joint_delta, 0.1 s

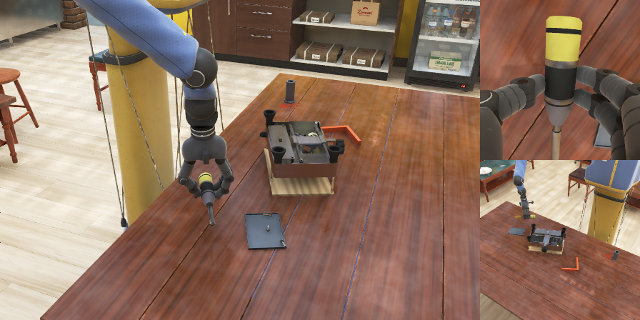R joints 62 85 -105 107 -49 -6 78, 433 -613 88, -3 14 -99, 87 49 4, 31, tips 0 -27 177, 15 26 178, -15 26 178. Torso joints 927. Base. Camera 874 -1565 757, -30 82 -48, 94 35 1

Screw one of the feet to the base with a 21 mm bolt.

R526481443500514456517485t500523491i500483494m500483494 T497
